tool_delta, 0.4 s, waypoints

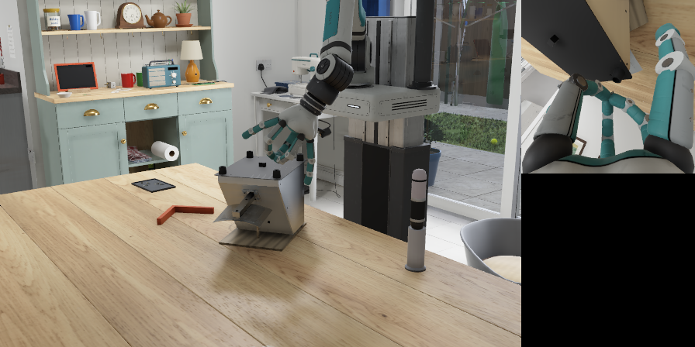R 25 337 1472, -58 82 3, -24 -13 -96, 1, tips 0 -8 132, 95 -31 142, 6 6 132, -6 7 132, -96 -31 142. Base. Camera 571, -1 24 97, 100 2 0

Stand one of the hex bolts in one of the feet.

R502498502488459507499t500503498i500500500m499498499r502497497l500500500 B500500500
